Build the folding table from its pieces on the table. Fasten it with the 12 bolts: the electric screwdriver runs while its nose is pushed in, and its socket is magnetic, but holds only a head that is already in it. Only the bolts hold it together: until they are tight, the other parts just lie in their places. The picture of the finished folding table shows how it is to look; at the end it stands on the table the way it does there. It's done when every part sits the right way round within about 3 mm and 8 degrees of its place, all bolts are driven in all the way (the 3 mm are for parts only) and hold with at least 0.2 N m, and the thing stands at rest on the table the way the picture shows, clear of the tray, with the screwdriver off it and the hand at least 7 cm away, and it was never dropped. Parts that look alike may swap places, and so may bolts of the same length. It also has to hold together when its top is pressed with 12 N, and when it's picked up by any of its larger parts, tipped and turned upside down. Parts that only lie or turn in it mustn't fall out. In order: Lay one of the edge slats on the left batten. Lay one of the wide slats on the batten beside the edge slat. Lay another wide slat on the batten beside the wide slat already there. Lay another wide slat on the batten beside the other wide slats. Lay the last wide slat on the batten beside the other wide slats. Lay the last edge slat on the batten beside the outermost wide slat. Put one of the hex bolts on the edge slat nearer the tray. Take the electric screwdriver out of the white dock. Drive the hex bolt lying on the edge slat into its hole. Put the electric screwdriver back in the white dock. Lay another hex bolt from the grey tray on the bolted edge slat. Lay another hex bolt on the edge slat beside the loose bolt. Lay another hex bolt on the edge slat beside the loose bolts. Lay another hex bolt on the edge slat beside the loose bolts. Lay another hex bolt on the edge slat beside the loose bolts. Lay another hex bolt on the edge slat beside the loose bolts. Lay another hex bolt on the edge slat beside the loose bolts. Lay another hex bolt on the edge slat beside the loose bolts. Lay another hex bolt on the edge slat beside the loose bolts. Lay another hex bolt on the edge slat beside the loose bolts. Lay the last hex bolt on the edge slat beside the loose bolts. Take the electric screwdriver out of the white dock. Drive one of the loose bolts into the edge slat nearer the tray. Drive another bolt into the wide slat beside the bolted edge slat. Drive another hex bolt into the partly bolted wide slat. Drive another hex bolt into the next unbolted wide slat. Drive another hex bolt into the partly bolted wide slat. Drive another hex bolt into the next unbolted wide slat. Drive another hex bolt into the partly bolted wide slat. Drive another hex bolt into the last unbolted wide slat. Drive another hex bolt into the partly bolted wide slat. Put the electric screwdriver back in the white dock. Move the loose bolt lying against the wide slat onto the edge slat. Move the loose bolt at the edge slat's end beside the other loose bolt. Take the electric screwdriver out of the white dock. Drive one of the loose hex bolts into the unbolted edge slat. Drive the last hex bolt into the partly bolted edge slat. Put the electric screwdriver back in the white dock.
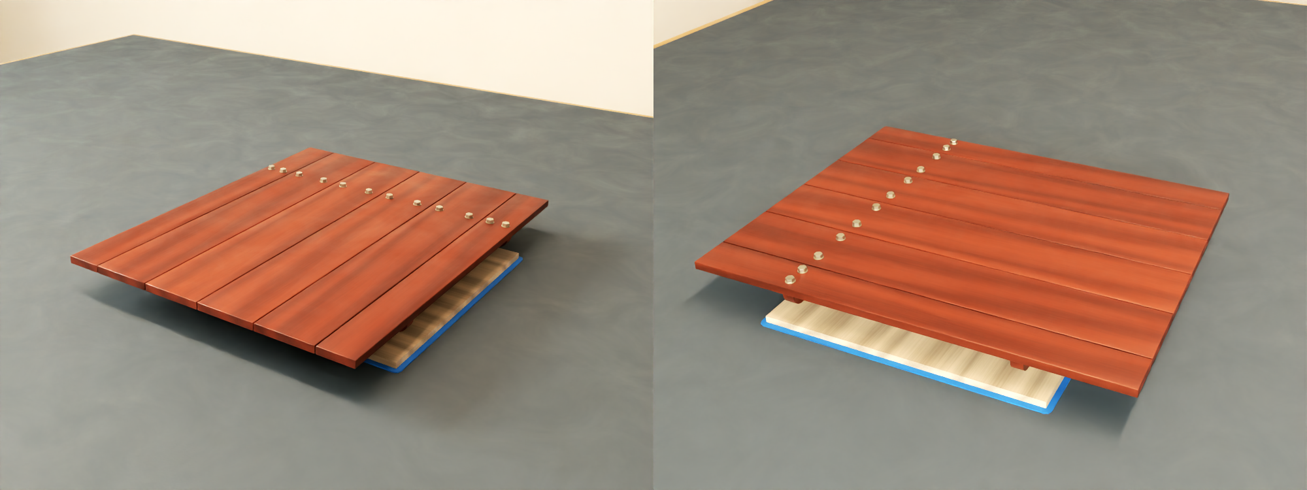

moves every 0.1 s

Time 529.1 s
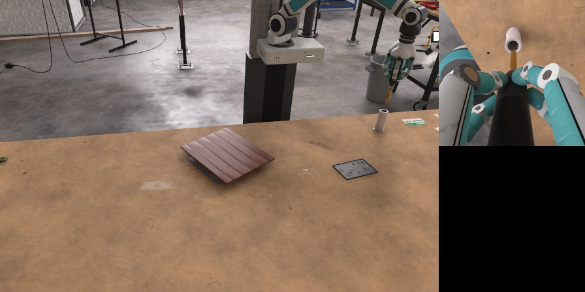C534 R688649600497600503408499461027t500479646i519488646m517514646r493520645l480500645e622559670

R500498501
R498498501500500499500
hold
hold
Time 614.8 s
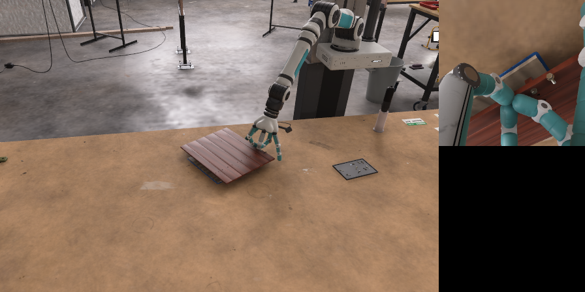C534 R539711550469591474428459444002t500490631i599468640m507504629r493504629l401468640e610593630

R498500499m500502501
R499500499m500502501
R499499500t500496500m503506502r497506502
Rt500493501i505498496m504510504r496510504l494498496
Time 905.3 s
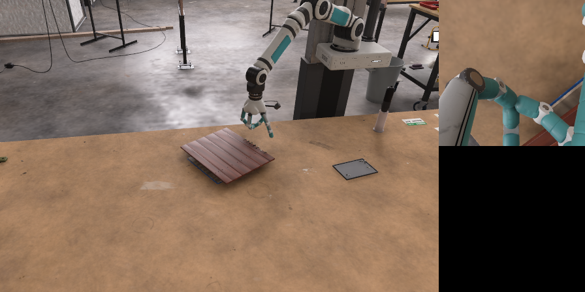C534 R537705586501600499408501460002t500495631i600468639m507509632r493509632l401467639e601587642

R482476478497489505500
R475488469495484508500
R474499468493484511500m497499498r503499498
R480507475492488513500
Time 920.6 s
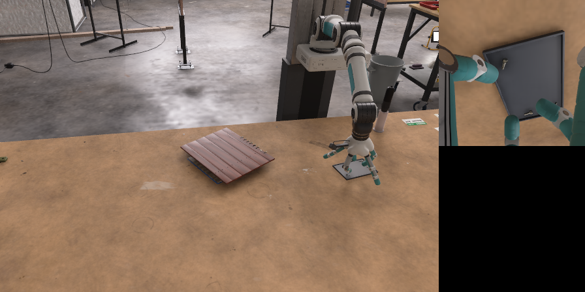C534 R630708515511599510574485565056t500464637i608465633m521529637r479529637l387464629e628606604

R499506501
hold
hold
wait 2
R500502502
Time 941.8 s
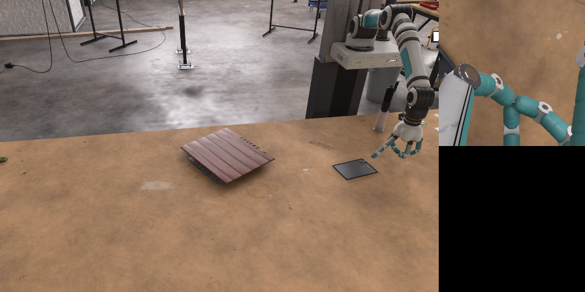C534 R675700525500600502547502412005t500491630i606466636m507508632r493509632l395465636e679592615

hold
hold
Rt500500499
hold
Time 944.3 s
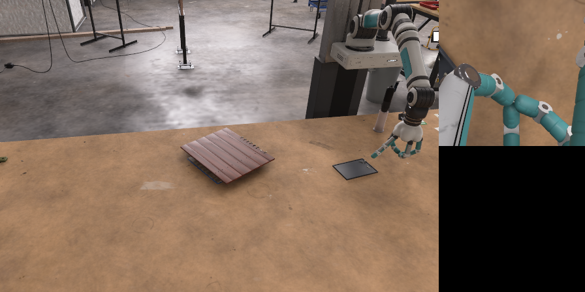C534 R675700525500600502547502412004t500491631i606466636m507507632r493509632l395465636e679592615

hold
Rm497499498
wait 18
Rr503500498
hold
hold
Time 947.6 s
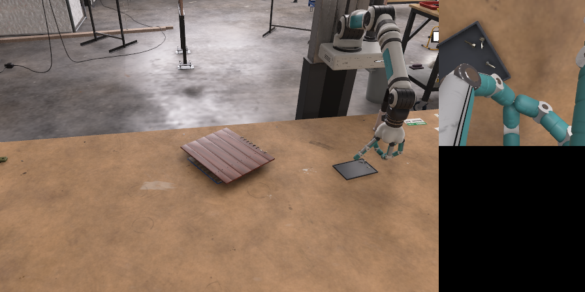C534 R655701522500600502546502411004t500491631i606466636m507507632r493508632l395465636e662592613

B500479500
hold
Rr503498498
Rt500501499
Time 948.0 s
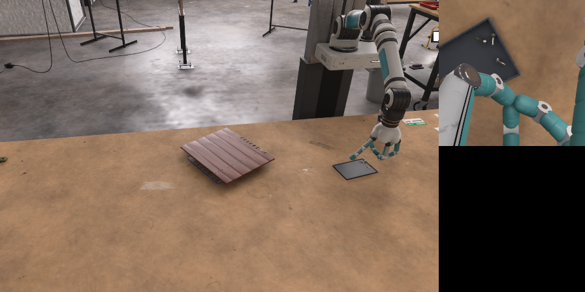C534 R654700522499600502547502412004t500491631i606466636m507507632r493508632l395465636e657592612

hold
hold
hold
hold
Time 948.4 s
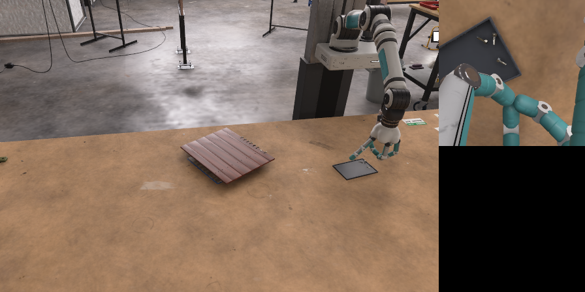C534 R653700521500600502547502412003t500491630i606466636m507507632r493508632l395465636e657592612

Rt500501500
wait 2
Rm497499498
hold
R498499501
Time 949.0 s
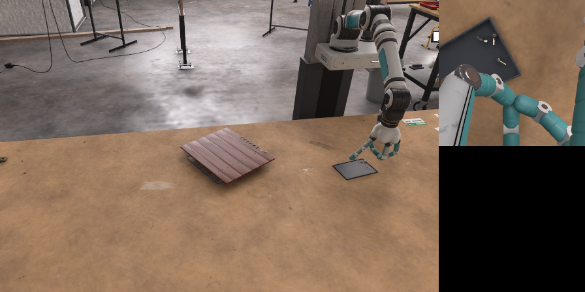C534 R653700522500600502547502412003t500491631i606466636m507507632r493508632l395465636e657592612

R492499504500502500500
R483499507499505500500
R471498513499509501500
R461498518499512501500
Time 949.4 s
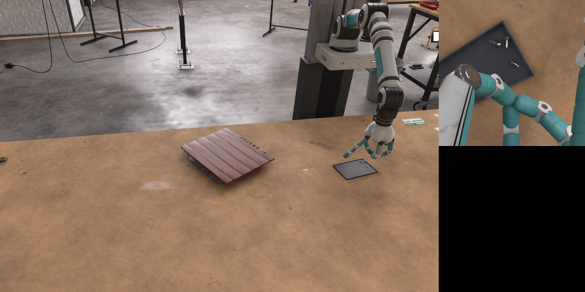C534 R646700524499600501540501408003t500491631i606466636m507507632r493508632l395465636e654589613

R454499520499514501500
R452501521499514501500
R452501521499514501500
R452500521498514501500
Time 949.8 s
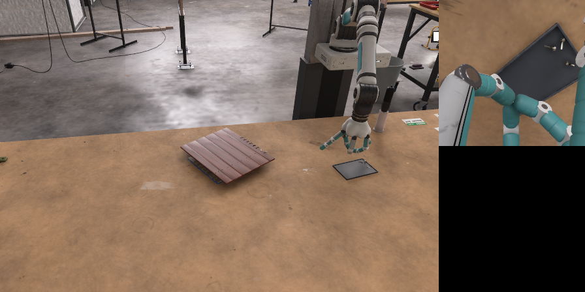C534 R626701532498600500520500402003t500491631i606466636m507507632r493508632l395465636e645584617

R452499520498515501500
R453498520499515501500
R453496520499514501500
R453496520498514501500r504499498
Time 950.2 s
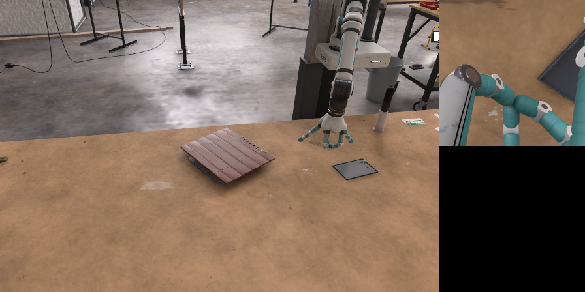C534 R606700540497600498499498400003t500491631i606466636m507507632r493508632l395465636e635580622

R452498520498514501500
R452500520499514501500t500501499
R452500520499515501500
R453500519498515501500
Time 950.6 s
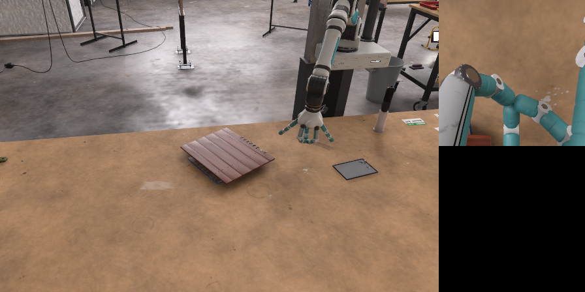C534 R585700548495600497478496403003t500491631i606466636m507507632r493508632l395465636e626580626

R453498520498514501500
R453497522498514501500
R453498522498515501500
R454500520498515501500
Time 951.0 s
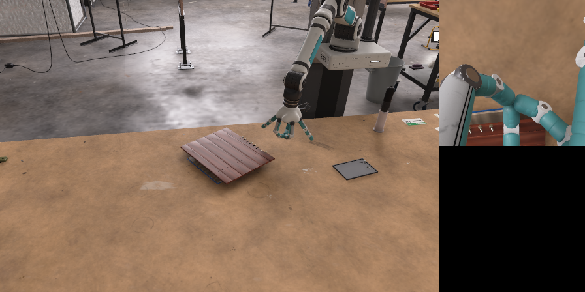C534 R565700557494600495457492410003t500491631i606466636m507507632r493508632l395465636e616581630

R454500519498514500500
R453499520498514500500
R452498521498514501500
R453499521498514501500
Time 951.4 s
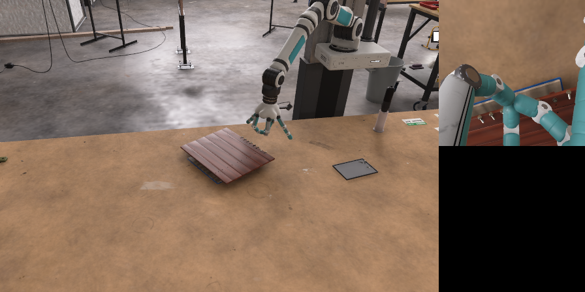C534 R544700565492600493439490421003t500491631i606466636m507507632r493508632l395465636e607586635

R453499521497514501500
R455501520496514502500
R463505517493512506500
R473509513490508510500
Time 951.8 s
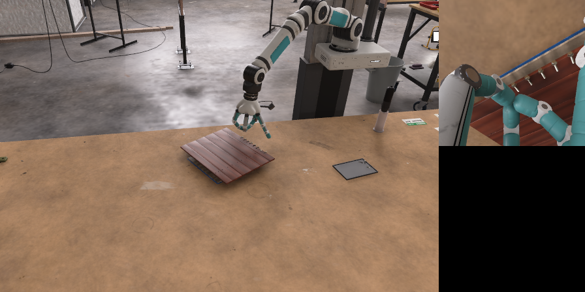C534 R525702572488599489425483435003t500491631i606466636m507507632r493508632l395465636e599591639

R487512509489504512500
R497512504490502513500
R502510502492500511500m496500498
R503506501494500507500
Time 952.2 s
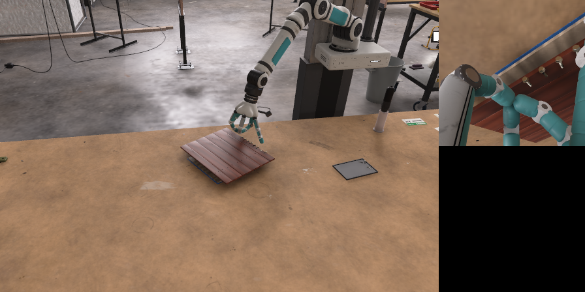C534 R521707574471593476427463442003t500491630i606466636m507507632r493508632l395465636e600586642

R502502502497500504500
R501500501
hold
hold
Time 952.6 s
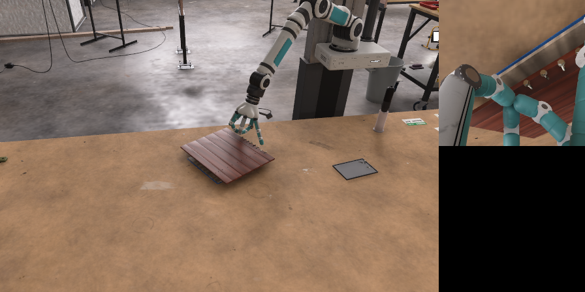C534 R521708574468591474429459443003t500491630i606466636m507507632r493508632l395465636e600585642

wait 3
R501500501
R501502501
R500505500
R500506500t500501500
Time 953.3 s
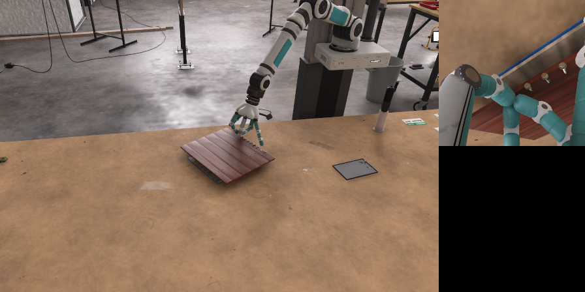C534 R521709574468591474429459443003t500491630i606466636m507507632r493508632l395465636e600586642

R499506500
R499502499r504498498
R498501498m496500499
R497501498
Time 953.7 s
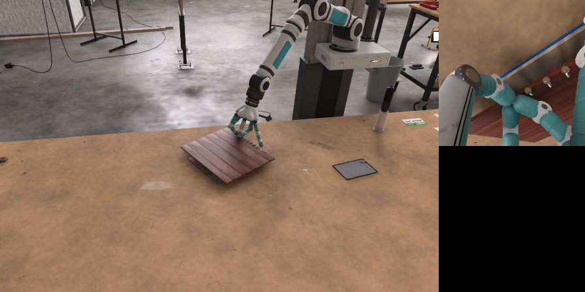C534 R520710574468591474429459443002t500491631i606466636m507506631r493507631l395465636e599588641

R497501498t500501499m496501500r504501500
hold
hold
hold
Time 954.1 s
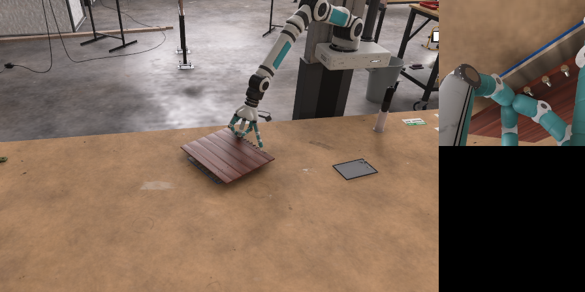C534 R520710573468591474429459443001t500491631i606466636m507505630r493505630l395465636e599588641

Rt500502499
Rr504503501
Rm496503501l500501500
Ri498501501l501501501
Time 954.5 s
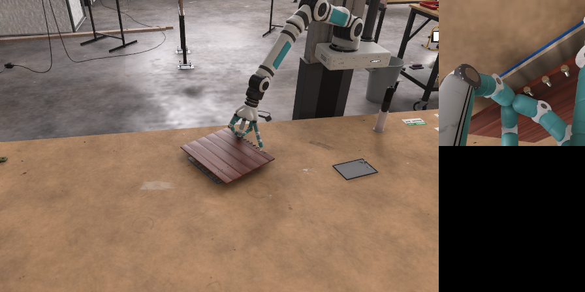C534 R520710573468591474429459443001t500491631i605466636m507505630r493505630l396466637e599588641

Rt500501500i499500501m498501501r502502501
R498501498t500501500i501500499m499500500r501500500l499499499
R497501498t500499500m500501500r500501500
Rm501501500r500501500
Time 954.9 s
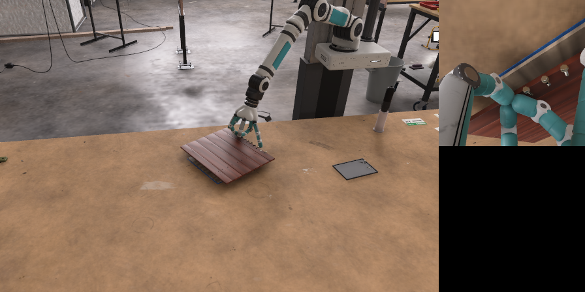C534 R520710573468591474429459443002t500489631i605466636m507504629r493504629l397466638e599589641

hold
R499500499i499500501
Rt500497500m503505502r497506502
R500500499t500494501i502499498m505510503r496510503l495499496
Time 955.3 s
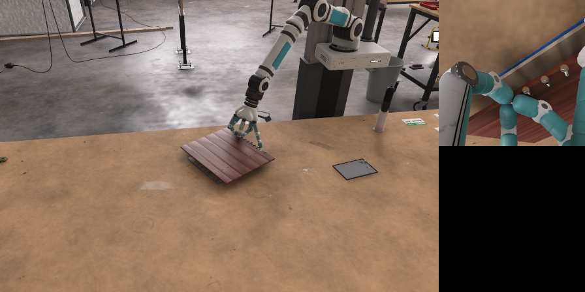C534 R519710573468591474429459443006t500487631i605466636m508506629r491507629l397466638e599589641

R500498500t500493501i505498496m505512504r496512504
R501494501t500494502i506498494m503510504r497510504
R500490502t500498501i505498495m501505502r499505502l496499497
R498487502t500501501i504499497m499500501r501499501l496499497
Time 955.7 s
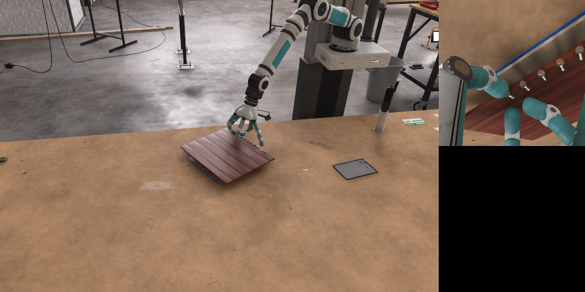C534 R519708573468591474429459443024t500481632i611464631m511516633r488517633l393465635e599588641

R496487502r501497499l496499497
R495486502t500501500m499498499l496499496
R497489502l496499496
R499494501
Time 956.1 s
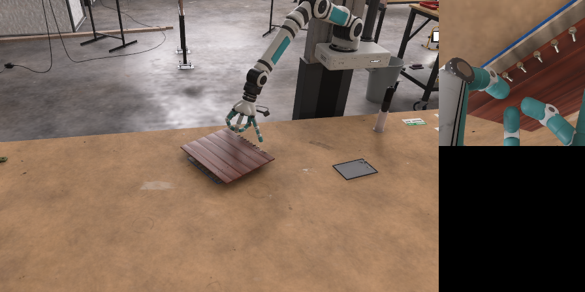C534 R517704573468591474429459443020t500482633i613463629m510515632r489514632l389464631e599585642

R500498501
Rl499499499
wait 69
R502497501t500497500m501502500r499502500
R505491500500501499500t500494500m503505500r497505500
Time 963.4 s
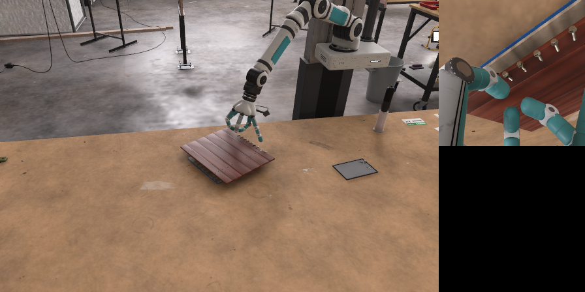C534 R517704573468591474429459443020t500482633i613464629m511515632r489515632l387463629e600585643

R511485497499503498500t500491500m505507500r495507500
R525488491499508497500t500490500m507508500r494509500
R539495487499513495500t500489503m507509503r493509503
R548498483499516493500m506508505r494508505
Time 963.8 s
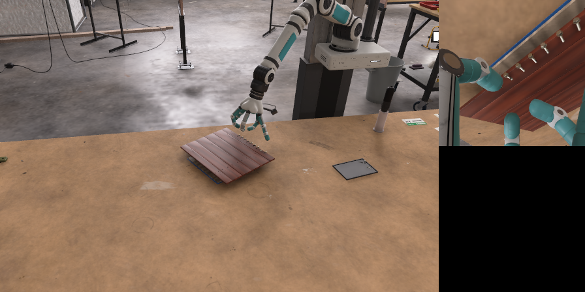C534 R527700570470592476421462452043t500470633i613464629m517524633r483524633l387463629e605580641

R550499483499517493500t500495503
R551499483499517494500t500498501
R552500483499517494500
R551499482500517494500
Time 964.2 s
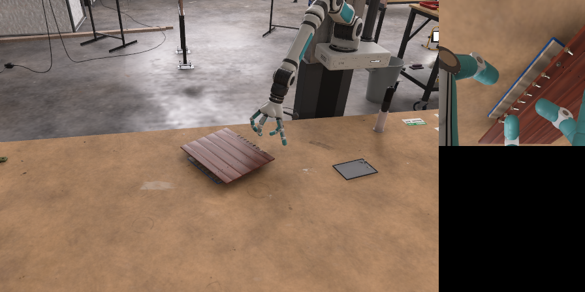C534 R549700562473595482408469474054t500465636i613464629m521529637r479529637l387463629e614576636

R551499482500517494500
R551498483500518495500
R552498484500518495500
R552499484500517495500
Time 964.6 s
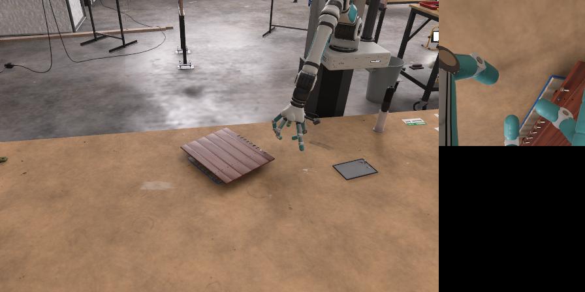C534 R571700555477597489403477499055t500465636i613464629m521529637r479529637l387463629e624575630

R551500484500517495500
R551499484500518495500
R551499483501518496500
R552500482501517496500
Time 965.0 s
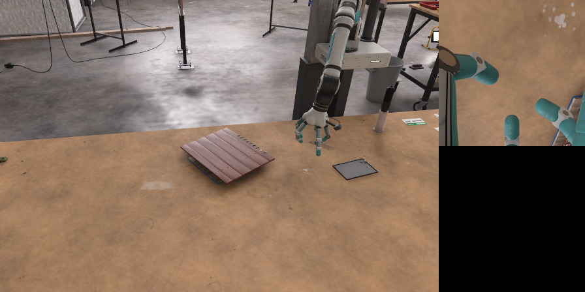C534 R593700548481598495405483524055t500465636i613464629m521529637r479529637l387463629e633575625

R553501483501517496500
R551500484501518497500
R550498484501518497500
R550497483501518497500
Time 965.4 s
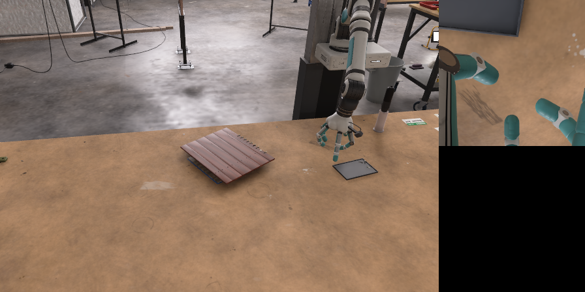C534 R615701540485599502413486548055t500465636i613464629m521529637r479529637l387463629e643579620

R550498483502518498500
R550499482502518498500
R548502483502517498500
R542510485501514498500
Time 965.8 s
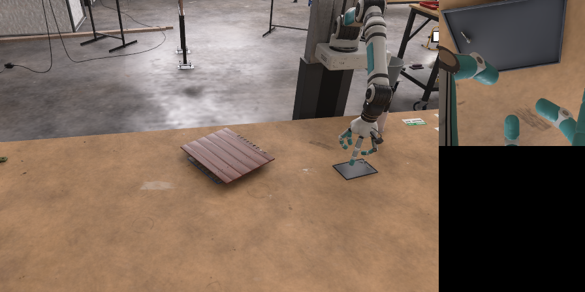C534 R636701533489599508429487569055t500465636i613464629m521529637r479529637l387463629e652586615

R533517489501511499500
R517521495
R504519499500502500500
R498511501
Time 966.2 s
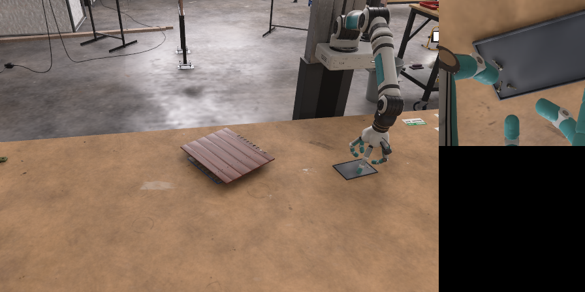C534 R645709530491599511436486576055t500465636i613464629m521529637r479529637l387463629e656594611

R499503501
hold
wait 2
R499500501
R499505501
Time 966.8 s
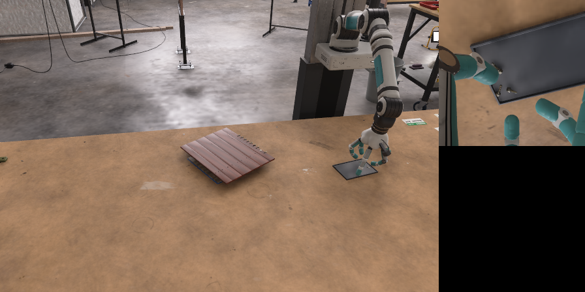C534 R645710530491599511436486576055t500465636i613464629m521529637r479529637l387463629e656595611

R499511502500500499500
R500512502
R500509502
R499504502
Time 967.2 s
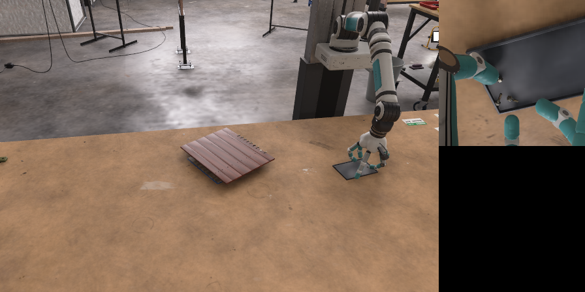C534 R645715530492599511436486576055t500465636i613464629m521529637r479529637l387463629e655598610

R497501504
R495499505
R495499506
R495499506
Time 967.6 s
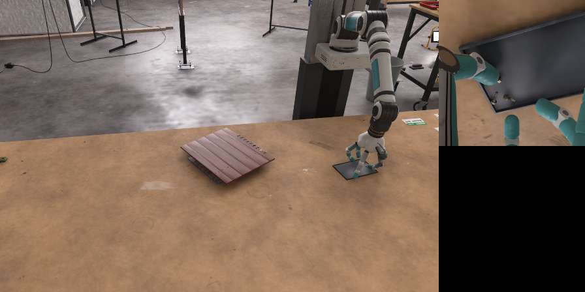C534 R644715532492599511436487576054t500465636i613464629m521529637r479529637l387463629e654596611

R495499506
R496498505
R497496504
R498489502
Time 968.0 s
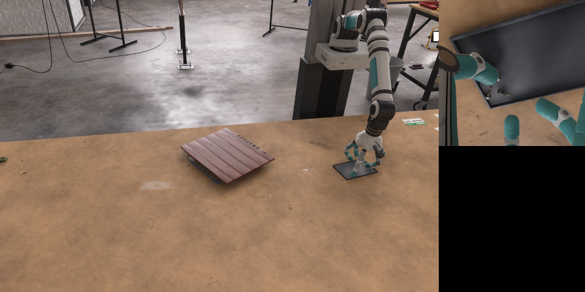C534 R642715534492599511436487576055t500465636i613464629m521529637r479529637l387463629e654594611

R500483500t500500501
R502478489498500498500t500496505m502503504r498503504
R503476477496500497500t500492509m504506508r496506508
R503475468494500496500
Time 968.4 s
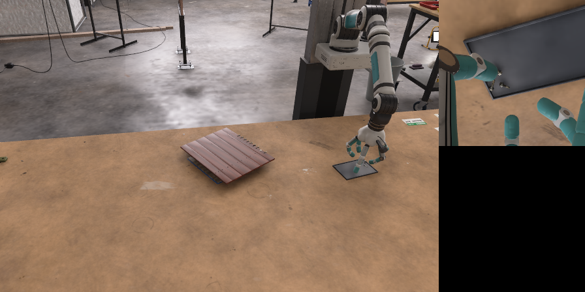C534 R643706529494600508436490576063t500461641i613464629m523532641r477532641l387463629e653592612

R503477465494500495500m502503504r498503504
R502481470495500495500
R501486479496500497500
R501492490
